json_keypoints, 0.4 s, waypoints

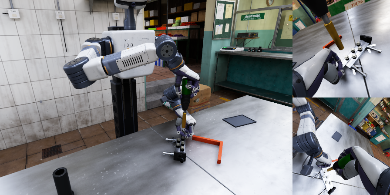R 546 -11 233, -4 0 -100, 18 98 0, 28, tips 16 27 124, 24 69 125, 6 71 125, -10 43 56, -22 42 51. L 526 13 10, 10 -26 -96, -95 -31 -2, 0, tips 18 -45 101, 20 -51 104, 7 -45 62, -10 -43 56, -21 -41 51. Camera 1041 -486 474, -81 48 -35, 51 86 -2
{"right": {"points": [551.6, -11.8, 353.3, 541.9, -35.0, 233.5, 550.5, 12.4, 233.3], "thumb": [16.0, 27.0, 123.6], "index": [24.3, 69.0, 124.7], "middle": [5.8, 71.5, 124.7], "ring": [-10.2, 42.9, 55.7], "little": [-21.6, 41.8, 51.0]}, "left": {"points": [513.1, 43.4, 125.4, 516.1, 9.6, 9.8, 535.0, 15.9, 10.2], "thumb": [17.6, -44.5, 101.3], "index": [20.0, -50.5, 104.1], "middle": [6.7, -45.2, 62.4], "ring": [-10.1, -43.2, 55.9], "little": [-21.4, -41.5, 50.8]}}

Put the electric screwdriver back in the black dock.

{"right": {"points": [554.2, -11.7, 352.9, 545.5, -27.8, 233.1, 551.6, 5.3, 232.9], "thumb": [17.9, 50.1, 116.1], "index": [22.7, 57.8, 121.7], "middle": [5.7, 59.4, 120.8], "ring": [-10.7, 42.3, 55.8], "little": [-21.2, 41.8, 51.2]}, "left": {"points": [513.3, 43.9, 108.8, 513.8, 10.9, -7.0, 532.9, 17.2, -7.0], "thumb": [18.0, -46.1, 103.5], "index": [20.0, -46.9, 104.7], "middle": [6.6, -45.0, 63.2], "ring": [-10.1, -43.3, 55.8], "little": [-21.1, -41.0, 51.0]}}
